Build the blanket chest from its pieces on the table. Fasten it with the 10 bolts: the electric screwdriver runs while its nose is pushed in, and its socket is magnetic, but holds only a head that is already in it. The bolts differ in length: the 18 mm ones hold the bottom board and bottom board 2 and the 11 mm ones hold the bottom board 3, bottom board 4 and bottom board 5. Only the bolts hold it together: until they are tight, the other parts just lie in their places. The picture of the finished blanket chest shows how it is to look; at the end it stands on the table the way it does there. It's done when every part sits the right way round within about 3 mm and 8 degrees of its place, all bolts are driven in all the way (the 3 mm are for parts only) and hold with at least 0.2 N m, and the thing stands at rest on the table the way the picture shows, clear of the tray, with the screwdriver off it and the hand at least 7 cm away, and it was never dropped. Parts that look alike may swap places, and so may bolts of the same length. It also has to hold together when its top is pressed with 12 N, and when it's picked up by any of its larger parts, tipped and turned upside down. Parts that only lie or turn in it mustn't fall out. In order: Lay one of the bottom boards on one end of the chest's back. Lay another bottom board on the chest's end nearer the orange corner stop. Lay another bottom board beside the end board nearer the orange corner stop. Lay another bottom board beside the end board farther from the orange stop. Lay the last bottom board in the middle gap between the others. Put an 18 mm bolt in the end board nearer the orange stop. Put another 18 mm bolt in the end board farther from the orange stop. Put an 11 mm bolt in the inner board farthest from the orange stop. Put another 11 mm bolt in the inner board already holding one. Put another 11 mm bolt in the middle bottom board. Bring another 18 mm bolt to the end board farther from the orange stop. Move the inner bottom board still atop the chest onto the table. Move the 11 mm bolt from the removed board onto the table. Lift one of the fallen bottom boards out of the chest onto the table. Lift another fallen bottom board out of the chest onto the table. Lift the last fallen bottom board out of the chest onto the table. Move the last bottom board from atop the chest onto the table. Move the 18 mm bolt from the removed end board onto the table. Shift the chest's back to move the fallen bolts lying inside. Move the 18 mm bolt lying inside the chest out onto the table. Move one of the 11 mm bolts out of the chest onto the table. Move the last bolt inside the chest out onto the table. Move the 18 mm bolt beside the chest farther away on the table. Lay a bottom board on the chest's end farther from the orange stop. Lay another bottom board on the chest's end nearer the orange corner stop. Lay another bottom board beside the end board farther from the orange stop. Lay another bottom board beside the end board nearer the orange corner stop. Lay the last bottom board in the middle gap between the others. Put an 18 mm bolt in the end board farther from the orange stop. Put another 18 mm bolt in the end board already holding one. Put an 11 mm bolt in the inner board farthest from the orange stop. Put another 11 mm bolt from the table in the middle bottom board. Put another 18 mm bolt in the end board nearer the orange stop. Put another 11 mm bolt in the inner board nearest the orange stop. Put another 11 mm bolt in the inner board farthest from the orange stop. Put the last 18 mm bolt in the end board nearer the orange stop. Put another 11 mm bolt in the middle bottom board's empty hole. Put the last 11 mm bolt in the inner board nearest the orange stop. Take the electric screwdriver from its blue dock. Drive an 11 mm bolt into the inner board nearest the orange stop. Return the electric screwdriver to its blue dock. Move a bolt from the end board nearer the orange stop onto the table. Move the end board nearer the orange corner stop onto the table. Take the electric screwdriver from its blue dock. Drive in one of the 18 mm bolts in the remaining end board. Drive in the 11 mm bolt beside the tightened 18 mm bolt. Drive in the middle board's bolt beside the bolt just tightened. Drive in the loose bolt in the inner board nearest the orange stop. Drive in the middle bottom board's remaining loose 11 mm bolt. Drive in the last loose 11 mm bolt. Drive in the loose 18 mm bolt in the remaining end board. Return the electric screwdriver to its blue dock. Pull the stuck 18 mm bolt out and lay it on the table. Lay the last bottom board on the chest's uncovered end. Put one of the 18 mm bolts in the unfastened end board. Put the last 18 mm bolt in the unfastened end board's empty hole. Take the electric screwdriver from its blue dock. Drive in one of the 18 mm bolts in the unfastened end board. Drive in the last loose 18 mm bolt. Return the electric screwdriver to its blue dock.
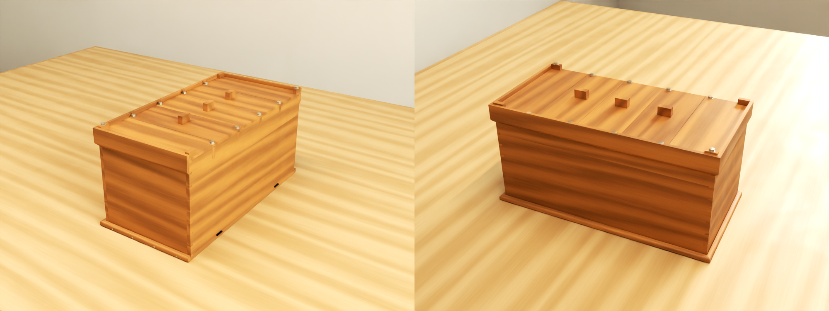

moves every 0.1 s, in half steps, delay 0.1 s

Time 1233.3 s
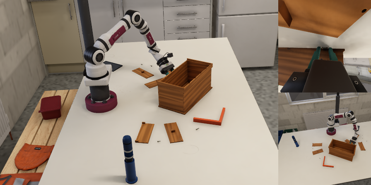C529 R540743691550564442575500566029

R500502500500500500489
hold
hold
hold
R500502500500500500496
hold
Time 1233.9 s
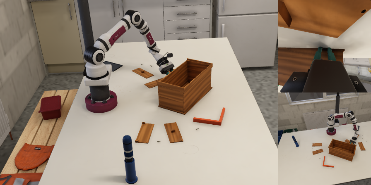C529 R540743691550564442575500566020

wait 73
R500498500
R498492502
R490482509
R485476515500498500500
R482474531502490502500
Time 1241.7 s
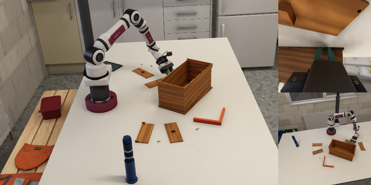C529 R539740692550564442575500566020

R483476547502480502500
R488478569502468504500
R493484585502460504500
R494488603502454506500
R494490614504452504500
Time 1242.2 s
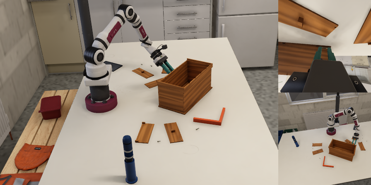C529 R535735708561566457556501583020

R492494619504452502500
R492498617502454502500
R494500616502456502500
R498500618502456500500
R499504620502452498500
